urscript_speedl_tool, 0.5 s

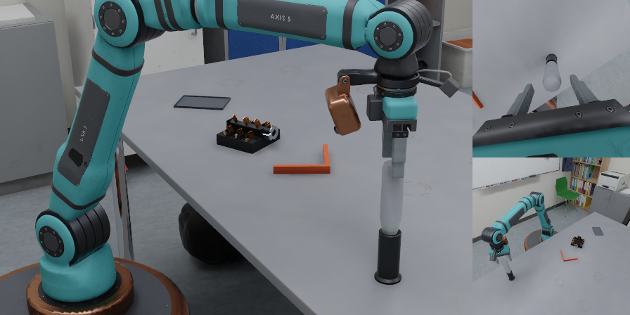R 245 534 1206, 0 100 1, 1 1 -100, 72. Base. Camera 764, -1 40 92, 100 3 0

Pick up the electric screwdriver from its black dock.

speedl(in_tool([0.003, 0.003, 0.078, 0.01, 0.00, 0.00]), a=5)
rq_move(88)
set_base([0.000, 0.000, 0.000])
